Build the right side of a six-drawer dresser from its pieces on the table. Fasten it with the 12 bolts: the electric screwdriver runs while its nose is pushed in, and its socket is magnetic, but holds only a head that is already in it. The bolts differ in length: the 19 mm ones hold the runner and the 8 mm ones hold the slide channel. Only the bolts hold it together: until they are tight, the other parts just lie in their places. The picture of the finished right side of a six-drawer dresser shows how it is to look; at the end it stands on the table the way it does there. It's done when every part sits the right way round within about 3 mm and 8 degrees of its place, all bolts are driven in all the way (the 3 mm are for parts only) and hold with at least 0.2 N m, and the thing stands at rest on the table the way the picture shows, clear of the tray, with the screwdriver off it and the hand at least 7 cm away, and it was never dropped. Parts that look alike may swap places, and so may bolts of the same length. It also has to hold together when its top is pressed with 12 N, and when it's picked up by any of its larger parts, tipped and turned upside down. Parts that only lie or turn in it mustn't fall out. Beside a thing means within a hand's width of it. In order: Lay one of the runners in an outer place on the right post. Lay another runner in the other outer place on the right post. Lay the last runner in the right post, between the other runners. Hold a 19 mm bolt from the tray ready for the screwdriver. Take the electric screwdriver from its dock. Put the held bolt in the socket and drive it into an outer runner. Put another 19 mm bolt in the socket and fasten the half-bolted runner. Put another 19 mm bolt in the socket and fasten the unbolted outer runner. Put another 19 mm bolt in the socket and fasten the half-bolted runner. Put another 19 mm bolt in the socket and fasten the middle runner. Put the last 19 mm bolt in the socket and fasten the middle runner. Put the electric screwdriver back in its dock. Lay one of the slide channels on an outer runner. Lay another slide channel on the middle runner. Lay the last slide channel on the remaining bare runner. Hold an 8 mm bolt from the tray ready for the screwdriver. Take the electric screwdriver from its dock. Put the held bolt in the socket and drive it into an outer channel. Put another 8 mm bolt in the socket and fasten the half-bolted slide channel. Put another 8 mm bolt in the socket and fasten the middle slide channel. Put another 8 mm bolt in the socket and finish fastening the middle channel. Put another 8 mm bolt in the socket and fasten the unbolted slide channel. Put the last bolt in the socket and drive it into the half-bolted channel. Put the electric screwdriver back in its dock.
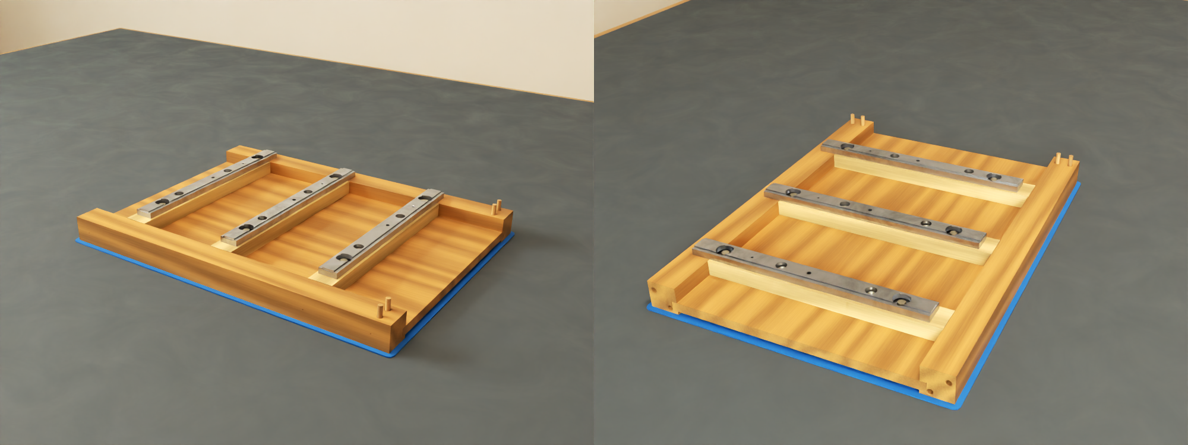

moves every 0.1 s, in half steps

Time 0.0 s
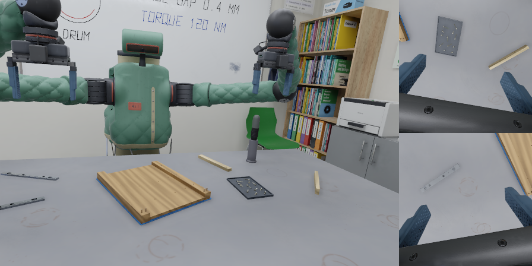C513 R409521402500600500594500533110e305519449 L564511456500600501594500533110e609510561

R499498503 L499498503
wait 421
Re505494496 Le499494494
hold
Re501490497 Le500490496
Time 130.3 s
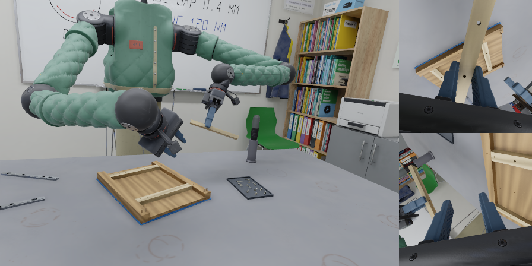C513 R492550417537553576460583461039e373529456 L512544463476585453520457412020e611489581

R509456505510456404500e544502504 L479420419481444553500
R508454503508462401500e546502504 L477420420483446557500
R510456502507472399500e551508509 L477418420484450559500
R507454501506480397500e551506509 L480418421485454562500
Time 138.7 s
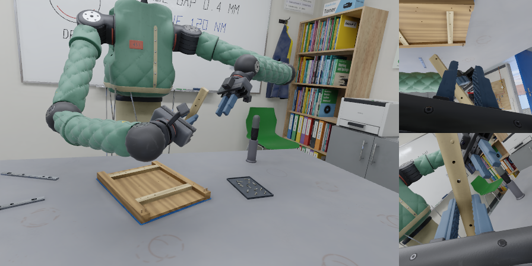C513 R499530430544487589578555470020e383545469 L524532445461575446554472421019e612489583

R470544512494494600500 L557590526522560452500
R469544510493504601500 L559590525521564457496
R469546508493512601500 L559592525522568463500
R468544507494520598500 L557590526525568468496
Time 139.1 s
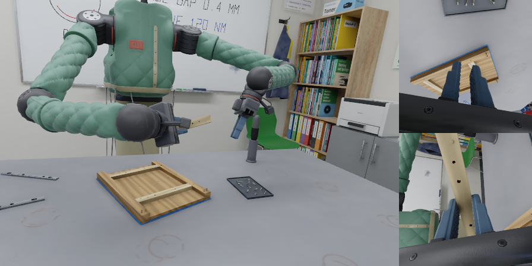C513 R493540432544523587520592465020e367534459 L537551450466591477503477403011e611488577

R467544505495526596500 L559588527525568473500e482508444
R464544504492534595500 L558588528526572476500
R467544505492542590500 L554582525525568482500
R466544503489550589500 L543576520521556488500
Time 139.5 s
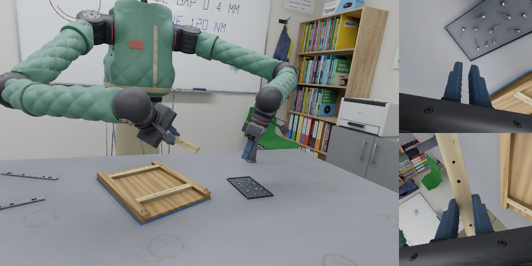C513 R486551432538556573448579467020e354521452 L549570456476597509453497412011e608490568

R466542503489556583500 L523560511512528492500
R466540503486560578500e477456480 L507538506503508496503
R467540500483566572500 L499516503
R466538498479572568500 L498502501
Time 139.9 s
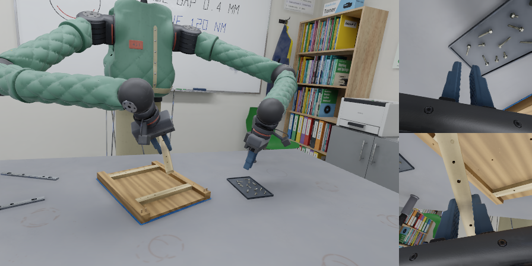C513 R480560432527582550406534496020e345511447 L551578456479597514446500416014e606493565

R464538499478578561500 L496496500500500500494
R464538499476582556500 L498498501
R468536498472584549500
R471536499471582541500
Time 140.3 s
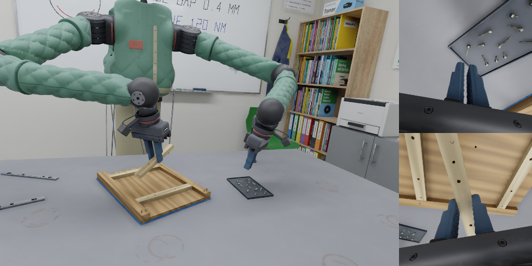C513 R473568432513597520413502550020e342503445 L551578456479597514446500416006e606493565

R472538498473574531500
R478542500477556522500 L496496502
R487544502487528510500
R495536503
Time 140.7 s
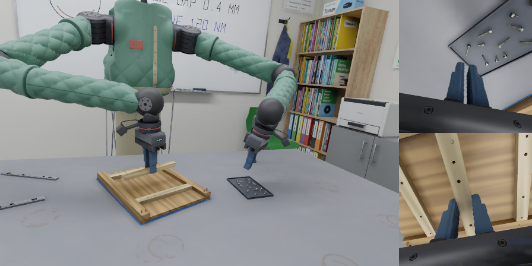C513 R469578432504600504434500575020e343505445 L551578456479597514446500416006e606493565

hold
R498502501
hold
hold
hold
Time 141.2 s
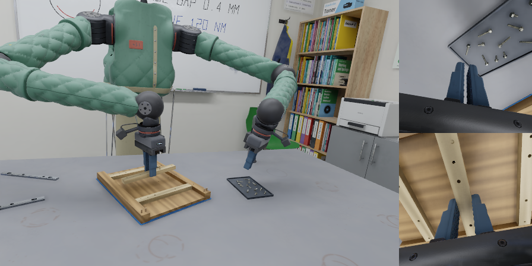C513 R469579432504600504434500575020e343506446 L551578456479597514446500416006e606493565

R498496501
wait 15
R498498501
R498514501
R496528502
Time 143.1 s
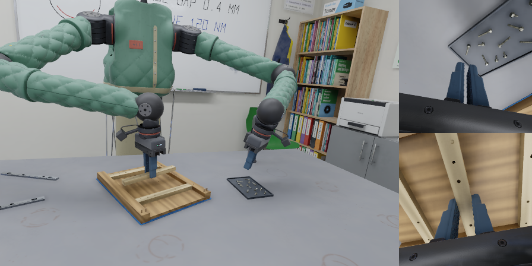C513 R469582432504600504434500575020e343507446 L551578456479597514446500416006e606493565

R497524504
hold
hold
hold
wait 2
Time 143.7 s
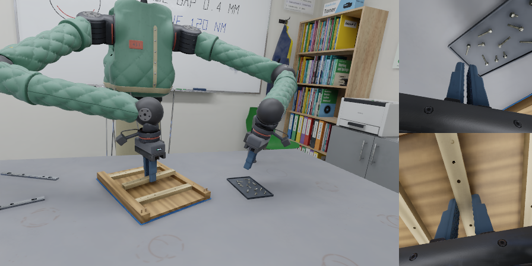C513 R469584432504600504434500575020e343508447 L551578456479597514446500416006e606493565

R496498500499502498500
R493498499
R492498497
R495496498
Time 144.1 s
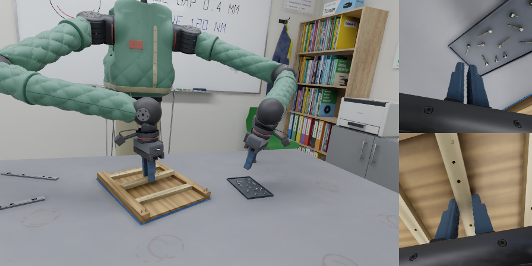C513 R468584431505600503435501576020e342508447 L551578456479597514446500416006e606493565

hold
R496498500
R496500500497500504500
R496502500496500506500
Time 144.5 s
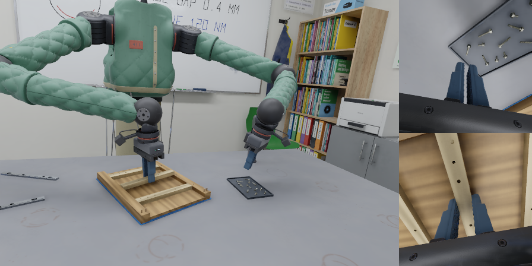C513 R468584431504600503435500576020e342508447 L551578456479597514446500416006e606493565

R497504499496500506500
R495506498495500504500
R495508498
R495508498498500501500
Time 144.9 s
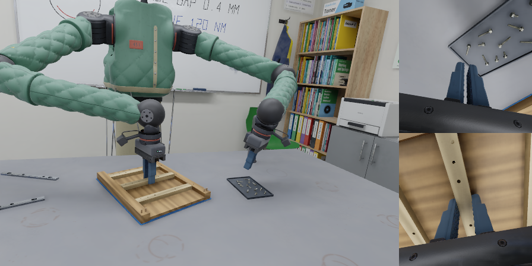C513 R469586431501600500434500576020e344508446 L551578456479597514446500416006e606493565

R496506500
R497504499
R496504500
R494502501
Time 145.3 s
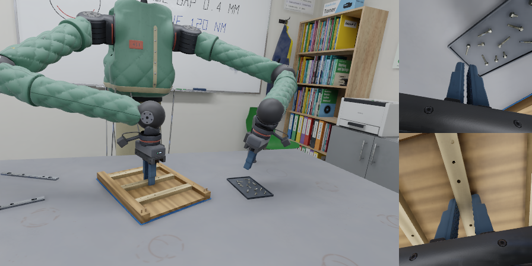C513 R469587431501600500434500575020e345509447 L551578456479597514446500416006e605493564

hold
R496504500
hold
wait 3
Re505580538
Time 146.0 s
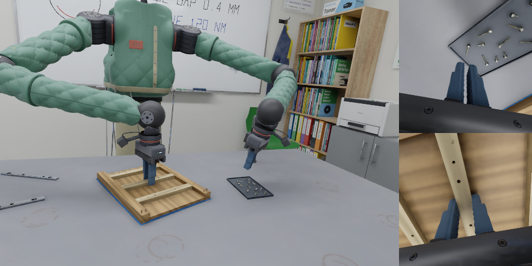C513 R469587431501600500434500576020e345509447 L551578456479597514446500416006e605493564

Le496500486
hold
hold
hold
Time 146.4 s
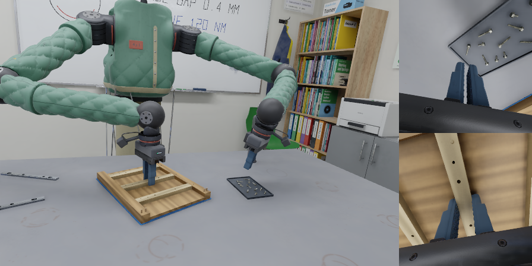C513 R469587431501600500435500576020e344518451 L551578456479597514446500416006e606492564

hold
R496502500
hold
hold
hold
hold
L498496501
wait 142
L498506501499498498500
L496528500499496498500
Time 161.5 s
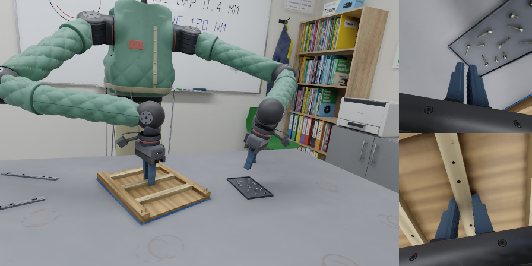C513 R469587431501600500434500576020e344518451 L551578456479597513447500415006e606492564

L496542500500494500500
L498540501
L500530500
L498520501
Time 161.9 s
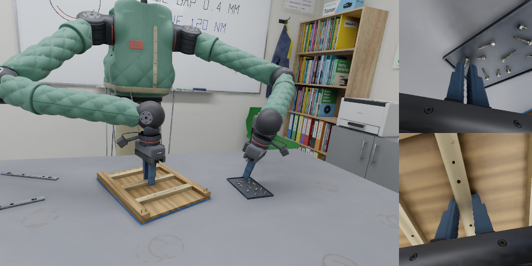C513 R469587431501600500434500576020e344518451 L551587456478597513449500414006e604497563

L497510504
hold
hold
L498498501
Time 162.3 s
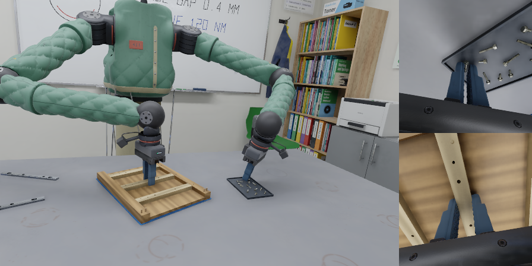C513 R469587431501600500434500576020e344518451 L551589456478597513449500414006e604497563

hold
hold
hold
hold
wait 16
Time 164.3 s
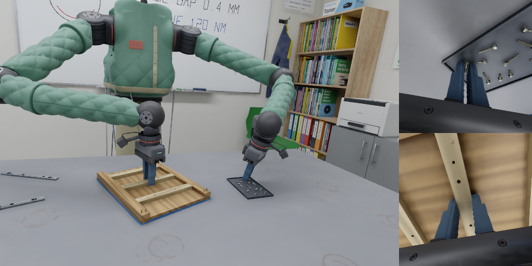C513 R469587431501600500434500576020e344518451 L551589456478597513449500414006e604497563

L498498501500500500504
L498498501500500500504
L498498501500500500490
hold
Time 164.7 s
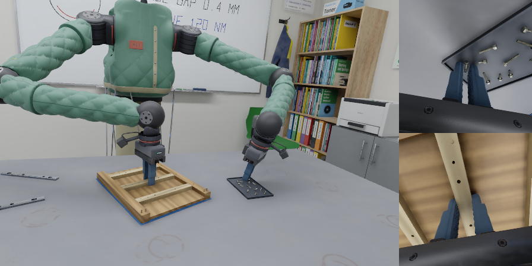C513 R469587431501600500434500576020e344518451 L551589456478597513449500414002e604497563

hold
hold
hold
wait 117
L498494501
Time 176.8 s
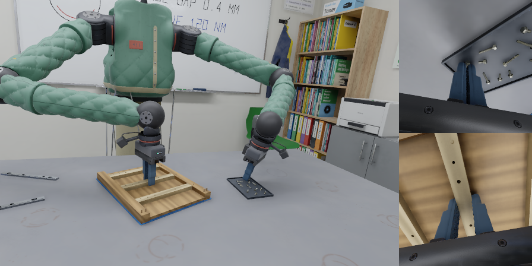C513 R469587431501600500434500576020e344518451 L551589456478597513449500414002e604497563

R496500500 L499472503
R496496500498500501519 L505448502499500498500
L530432508497500495500
R496492502 L553430514497500493500e518462520
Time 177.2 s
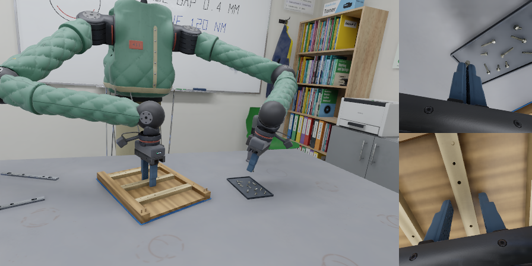C513 R468587431501600500434501576039e344518451 L556578457481597512449500414002e606493566

R500468504500500500500 L571432519497500493500
R505442506 L579438522496500491500
R525426519500492500500 L583440520496500491500
R544422537500484500504 L582438519496500491500
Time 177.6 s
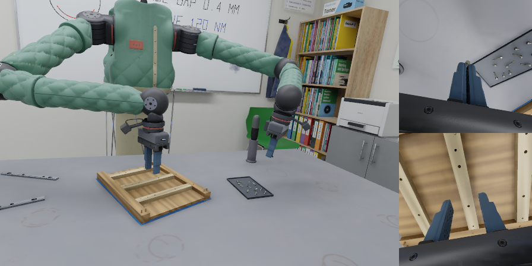C513 R472575434501600500432501573039e345515449 L573565461486599508449500414002e611485576

R560422547500480500500 L579438518493500490500
R563430554500480500505 L577442517493500490500e513468527
R565432558500480500500 L578442520496500491500
R562434557500480500500 L577440519496500491500
